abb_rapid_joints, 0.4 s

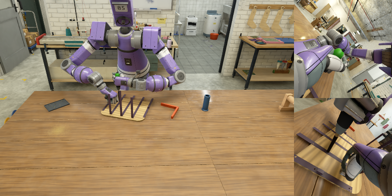R joints 61 46 -64 122 63 -59 -24, 342 -39 789, 0 0 -100, 7 100 0, 0, tips 18 40 106, 20 50 107, 7 44 64, -10 42 57. L joints 37 43 -48 125 121 -45 4, 218 -51 956, -76 -66 -1, -65 76 -3, 0, tips 35 -64 103, 20 -38 67, 5 -37 67, -10 -34 61. Torso joints 414. Base. Camera 1486 408 1547, -85 -15 -50, -18 98 2
T_ROB_R: MoveAbsJ [61.2,45.6,-64.0,121.7,63.4,-59.0,-23.8], vmax, fine, tool0;
T_ROB_R: g_MoveTo 0.0;
T_ROB_R: Set_thumb [17.7,40.3,105.8];
T_ROB_R: Set_index [20.2,49.8,107.0];
T_ROB_R: Set_middle [6.6,44.5,63.7];
T_ROB_R: Set_ring [-10.0,42.5,56.7];
T_ROB_L: MoveAbsJ [36.5,43.0,-48.1,124.7,121.2,-45.1,4.3], vmax, fine, tool0;
T_ROB_L: g_MoveTo 0.0;
T_ROB_L: Set_thumb [35.0,-64.2,102.6];
T_ROB_L: Set_index [20.1,-38.1,67.4];
T_ROB_L: Set_middle [5.0,-37.0,66.9];
T_ROB_L: Set_ring [-9.5,-34.5,60.9];
Set_torso [414.0];
Set_base [0.0,0.0,0.0];

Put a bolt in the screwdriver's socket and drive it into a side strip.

T_ROB_R: Set_thumb [17.9,43.8,104.0];
T_ROB_R: Set_index [19.7,46.5,104.7];
T_ROB_R: Set_middle [6.6,44.5,63.6];
T_ROB_R: Set_ring [-10.0,42.5,57.3];
T_ROB_L: MoveAbsJ [36.0,42.7,-48.1,123.9,121.2,-45.4,3.3], vmax, fine, tool0;
T_ROB_L: Set_thumb [34.3,-65.7,101.7];
T_ROB_L: Set_index [21.7,-46.9,57.3];
T_ROB_L: Set_middle [4.8,-44.1,59.1];
T_ROB_L: Set_ring [-10.3,-43.5,53.0];
Set_base [-0.1,0.2,0.0];
